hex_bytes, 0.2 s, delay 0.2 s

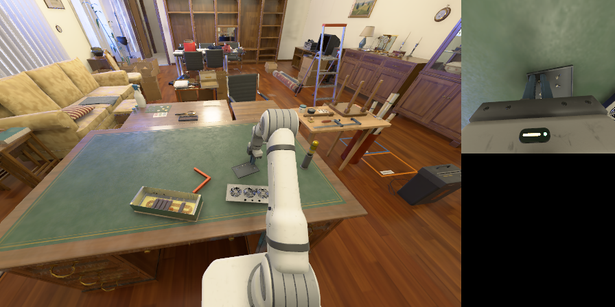R 137 689 697, -8 100 -1, 30 1 -95, 10. Base. Camera 709, 0 66 75, 100 0 0

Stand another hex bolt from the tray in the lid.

8037FB815800800800E8E800800800
